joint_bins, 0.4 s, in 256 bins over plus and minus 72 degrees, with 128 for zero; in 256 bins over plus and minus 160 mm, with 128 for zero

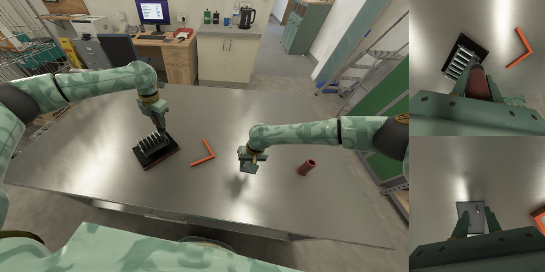R joints 92 21 -124 87 104 -63 -104, 471 -127 54, 0 0 -100, -15 99 0, 34. L joints 92 48 -93 91 118 -101 55, 516 278 211, 0 1 -100, -34 -94 -1, 37. Torso joints 352. Base. Head 10 50. Camera 136 13 624, 63 11 -76, 17 -98 0

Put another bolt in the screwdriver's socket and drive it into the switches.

122 126 128 123 123 131 124 24 128 128 128 128 128 128 128 63 128 128 128 128 128 128
